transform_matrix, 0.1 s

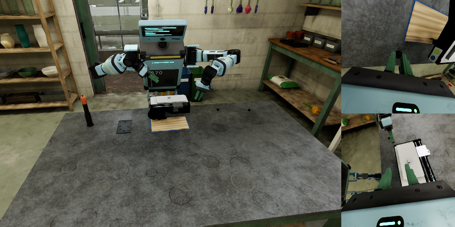R 476 -64 1079, 0 75 -66, 100 2 2, 37. L 448 227 910, 1 -35 -94, 2 -94 35, 15. Base. Camera 1695 -89 1593, -84 8 -54, 10 100 0
right matrix: -0.026 1.000 0.000 0.476 0.659 0.017 0.752 -0.064 0.751 0.020 -0.660 1.079; gripper: 0.037
left matrix: 1.000 0.021 0.014 0.448 0.025 -0.936 -0.351 0.227 0.006 0.351 -0.936 0.910; gripper: 0.015
base: 0.000 0.000 0.000

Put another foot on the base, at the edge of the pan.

right matrix: -0.010 1.000 -0.010 0.469 0.447 0.014 0.894 -0.052 0.894 0.004 -0.447 1.094
left matrix: 1.000 0.020 0.017 0.448 0.026 -0.873 -0.486 0.218 0.005 0.487 -0.874 0.954; gripper: 0.009
